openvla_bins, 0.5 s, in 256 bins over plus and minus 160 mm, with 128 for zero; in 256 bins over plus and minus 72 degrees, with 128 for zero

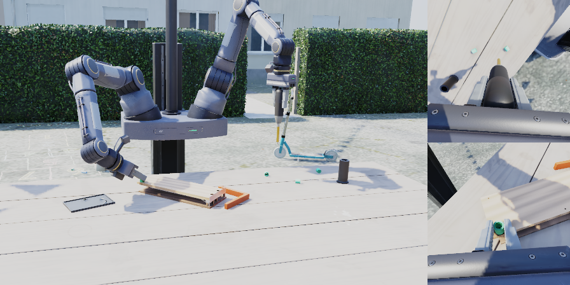R -266 124 1517, 55 43 71, 71 21 -67, 17. L 264 -152 1660, -2 97 24, -68 -19 71, 36. Base. Camera 538, 2 -97 -23

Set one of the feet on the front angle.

128 128 128 128 128 128 75 128 128 128 128 128 128 45 128 128 128
